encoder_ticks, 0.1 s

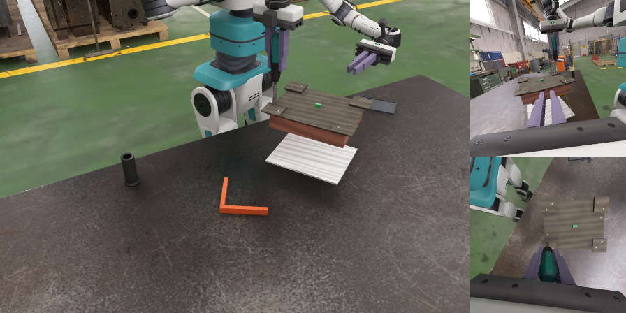R joints 107 63 -88 118 -73 98 -38, 381 -258 325, 0 7 -100, 100 8 1, 27. L joints 26 42 -35 90 -51 65 -85, 448 70 222, -1 -99 -14, -100 1 0, 13. Torso joints 407. Base. Camera 1045 -1125 802, -56 58 -59, 72 69 0
3264,2765,1048,3386,1216,3165,1619,27,2349,2522,1652,3069,1463,2792,1084,13,407,0,0,2048

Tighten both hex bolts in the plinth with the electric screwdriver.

3282,2773,1023,3396,1213,3147,1804,0,2348,2520,1652,3066,1463,2793,1081,13,409,0,0,2048
